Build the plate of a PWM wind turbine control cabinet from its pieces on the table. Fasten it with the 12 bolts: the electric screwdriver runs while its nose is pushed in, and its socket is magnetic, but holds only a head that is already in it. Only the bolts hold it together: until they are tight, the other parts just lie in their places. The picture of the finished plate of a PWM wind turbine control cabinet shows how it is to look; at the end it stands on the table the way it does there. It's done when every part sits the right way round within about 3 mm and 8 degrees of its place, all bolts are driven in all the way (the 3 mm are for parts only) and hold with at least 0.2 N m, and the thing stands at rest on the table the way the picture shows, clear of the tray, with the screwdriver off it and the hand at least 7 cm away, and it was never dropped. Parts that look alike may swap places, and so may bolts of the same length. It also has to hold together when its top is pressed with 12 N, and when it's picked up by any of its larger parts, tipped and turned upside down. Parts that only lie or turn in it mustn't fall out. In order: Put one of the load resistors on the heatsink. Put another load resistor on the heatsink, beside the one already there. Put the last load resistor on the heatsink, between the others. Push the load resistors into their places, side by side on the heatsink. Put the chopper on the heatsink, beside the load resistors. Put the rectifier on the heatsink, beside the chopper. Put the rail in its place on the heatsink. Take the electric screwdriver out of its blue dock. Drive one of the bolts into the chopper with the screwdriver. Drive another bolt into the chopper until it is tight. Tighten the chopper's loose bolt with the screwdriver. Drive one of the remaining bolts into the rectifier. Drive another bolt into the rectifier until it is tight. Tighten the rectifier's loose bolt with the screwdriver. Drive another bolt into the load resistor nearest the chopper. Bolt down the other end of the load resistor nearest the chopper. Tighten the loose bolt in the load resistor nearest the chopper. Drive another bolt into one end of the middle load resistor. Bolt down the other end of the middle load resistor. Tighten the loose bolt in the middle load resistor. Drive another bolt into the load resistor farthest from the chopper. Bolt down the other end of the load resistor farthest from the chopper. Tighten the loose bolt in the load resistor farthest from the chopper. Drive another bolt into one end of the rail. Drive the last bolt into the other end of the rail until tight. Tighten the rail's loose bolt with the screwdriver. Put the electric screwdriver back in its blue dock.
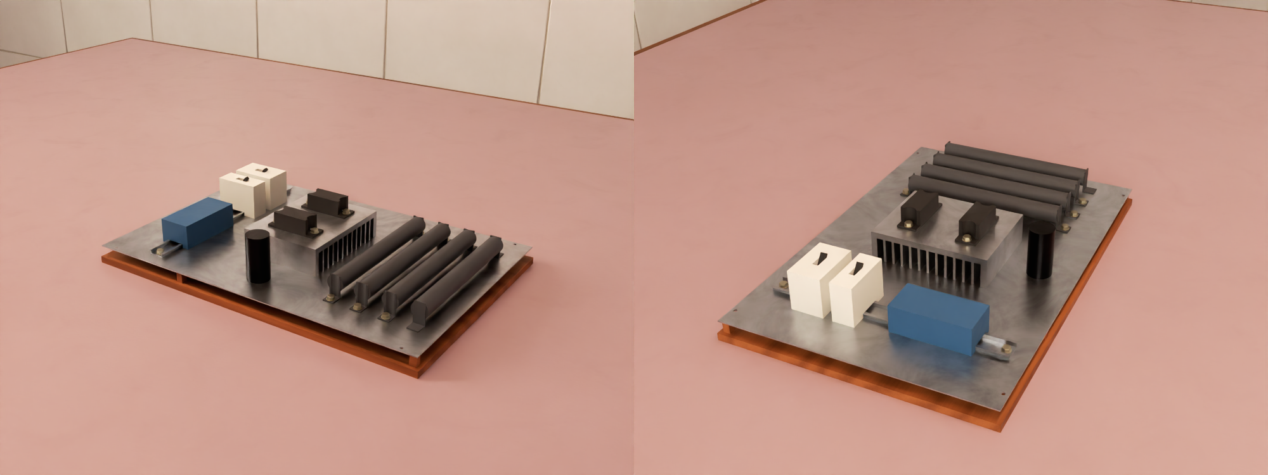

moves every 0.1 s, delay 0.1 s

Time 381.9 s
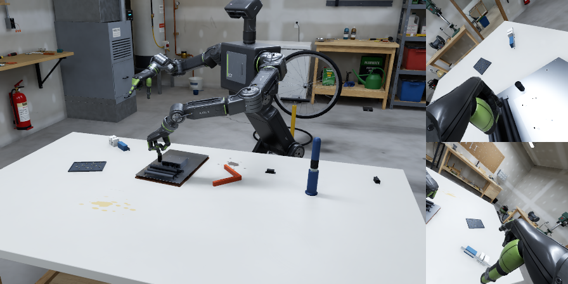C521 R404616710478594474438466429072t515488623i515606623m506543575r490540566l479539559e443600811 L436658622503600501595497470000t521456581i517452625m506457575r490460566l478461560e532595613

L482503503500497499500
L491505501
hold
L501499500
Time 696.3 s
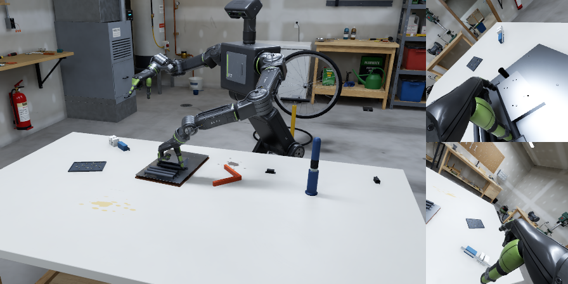C521 R404616710478594474438466429072t515488623i515606623m506543575r490540566l479539559e443601811 L449670621499600501593501463068t515512623i516401625m506456575r490459566l479461560e543597609

Li500503501
Li500503501
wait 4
Li501500500
hold
Li501499500
hold
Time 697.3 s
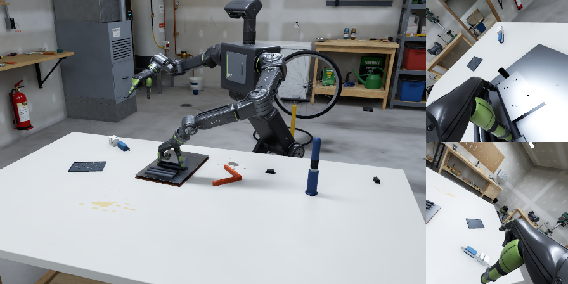C521 R404616710478594474438466429072t515488623i515606623m506543575r490540566l479539559e443601811 L449670621499600501593501463068t515512623i516402626m506456575r490459566l479461560e543597609

Li500499499
Li500499499
Li500498499
hold
L501498500i500499500
L501497499i500501501
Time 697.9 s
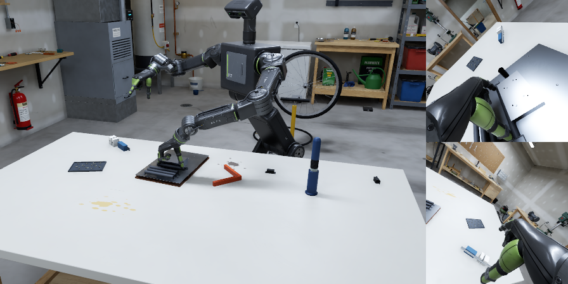C521 R404616710478594474438466429072t515488623i515606623m506543575r490540566l479539559e443601811 L449670621499600501593501463069t515512623i515400625m506456575r490459566l479461560e543597609

L500496498i500499500
L500495497i500496499
L500492498i500495498
L500488498i500496499e499492498
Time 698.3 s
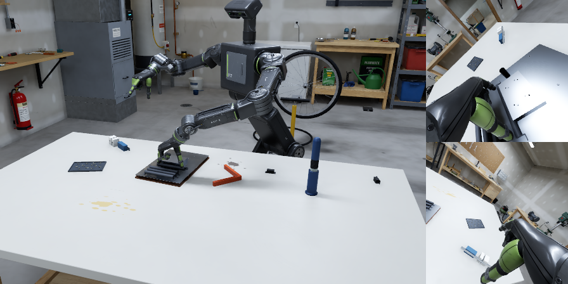C521 R404616710478594474438466429072t515488623i515606623m506543575r490540566l479539559e443601811 L449669620499600501593501462070t515512623i515397625m506456575r490459566l479461560e543597609

L500485498
L500484497
L500487498
hold
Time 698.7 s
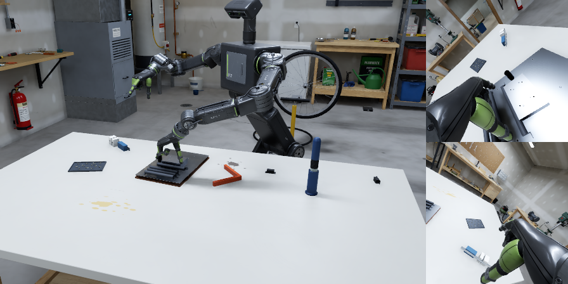C521 R404616710478594474438466429072t515488623i515606623m506543575r490540566l479539559e443601811 L449663619499600500593501462071t515512623i515394624m506456575r490459566l479461560e543593608

hold
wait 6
Lt500497501i500504501
Lt501477501i499515504
Lt504453486i499535505
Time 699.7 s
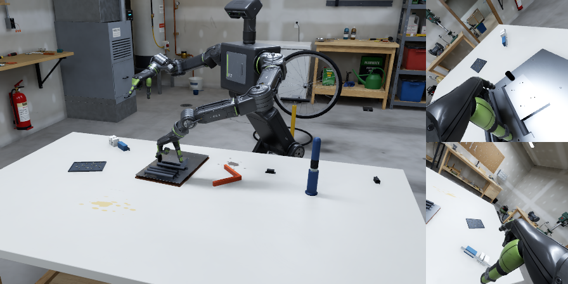C521 R404616710478594474438466429072t515488623i515606623m506543575r490540566l479539559e443601811 L449662619499600500593501462070t515511623i515396624m506456575r490459566l479461560e543593607

Lt505452465i501544501
Lt504470460i503540497l499500500
Lt502490471i503524495
Li501510498
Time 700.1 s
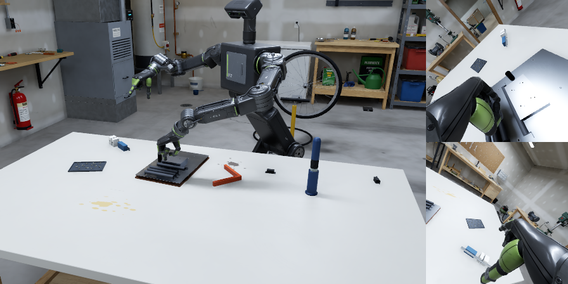C521 R404616710478594474438466429072t515488623i515606623m506543575r490540566l479539559e443601811 L449662619499600500593501462000t521456594i516442627m506456574r490459566l478461560e543593607

Li500503499
hold
Lt500500498
hold
hold
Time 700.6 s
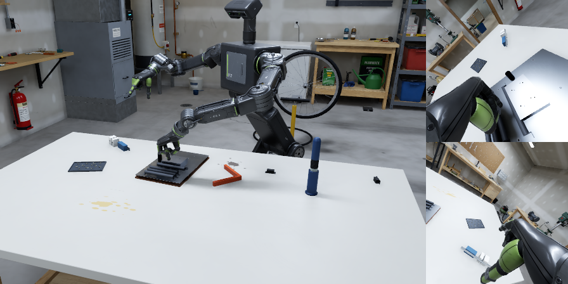C521 R404616710478594474438466429072t515488623i515606623m506543575r490540566l479539559e443601811 L449662619499600500593501462000t521456580i517452624m506456574r490459566l478461560e543593607

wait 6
L501499500500496500500
L501499500500491500500
L501500500500487500500
L501500500500485500500
